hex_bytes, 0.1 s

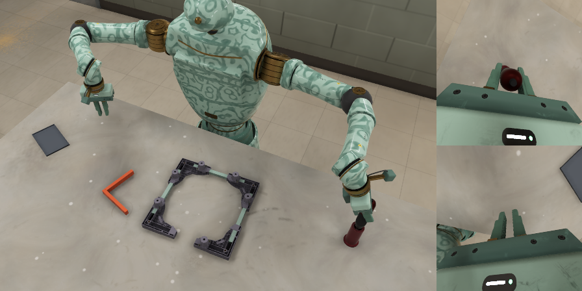R -446 1012 1081, 1 100 0, -100 1 -7, 15. L 434 958 596, 46 88 -9, -19 0 -98, 32. Base. Camera 1134, 0 74 67, 100 0 0

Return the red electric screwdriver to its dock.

800800800800800800DDC7F17F981F8017F7800CDB800800800
